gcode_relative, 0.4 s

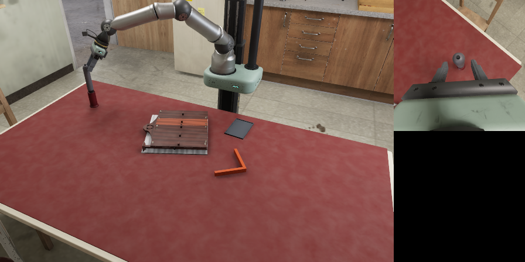R 587 -534 986, 42 -39 -82, -69 -73 0, 56. Base. Camera 1690 539 1616, -75 -32 -58, -40 92 0

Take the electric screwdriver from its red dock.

G91 G1 X11.7 Y-10.6 Z-23.1
